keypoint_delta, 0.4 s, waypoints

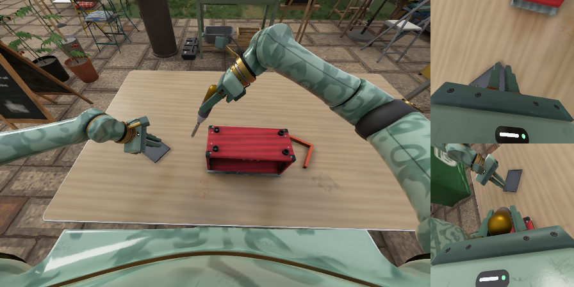R -27 297 330, -72 69 -9, 15 28 95, 34. L -231 481 314, 41 86 30, 9 29 -95, 11. Base. Head 0 57. Camera 591, 0 84 54, 100 0 0

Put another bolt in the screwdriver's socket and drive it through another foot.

R574445485520531548538521524 L478521565425524477461526470 B499499500
